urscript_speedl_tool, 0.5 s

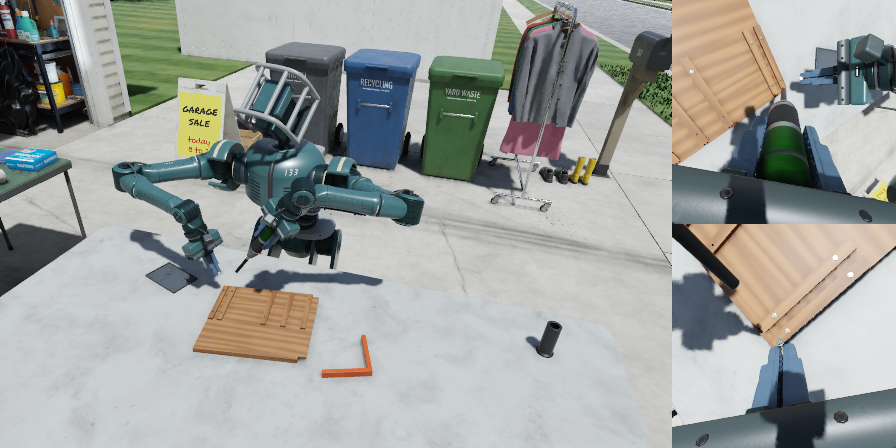R -338 840 1109, 34 93 -10, -57 12 -81, 2. L -178 685 1059, -55 82 16, -57 -50 65, 35. Base. Camera 930, 2 51 86, 100 -4 0

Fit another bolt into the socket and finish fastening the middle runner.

speedl(in_tool([0.070, -0.024, 0.022, 0.01, -0.02, -0.63]), a=5) # right
rq_move(255) # right
speedl(in_tool([0.000, 0.000, 0.000, 0.00, 0.00, 0.00]), a=5) # left
rq_move(255) # left
set_base([0.000, 0.000, 0.000])
